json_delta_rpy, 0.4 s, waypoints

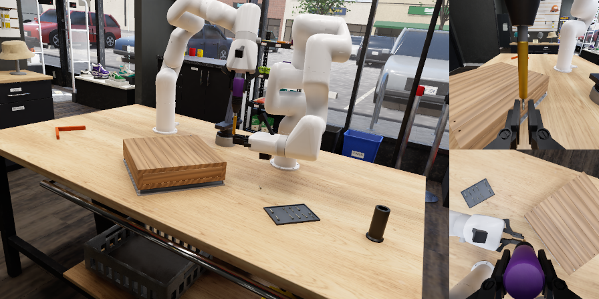R 300 198 344, 35 13 -93, 33 -94 0, 36. L 302 228 150, 8 -99 -8, -100 -8 0, 10. Camera 1324 738 522, -82 -46 -34, -51 85 9

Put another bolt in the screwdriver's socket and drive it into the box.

{"right": {"position": {"x": -8.2, "y": -70.3, "z": 27.6}, "rotation": {"roll": -0.3, "pitch": 0.3, "yaw": -3.4}, "grip": 0.01}, "left": {"position": {"x": 13.7, "y": 84.6, "z": -6.2}, "rotation": {"roll": 20.8, "pitch": -8.0, "yaw": -3.7}}}
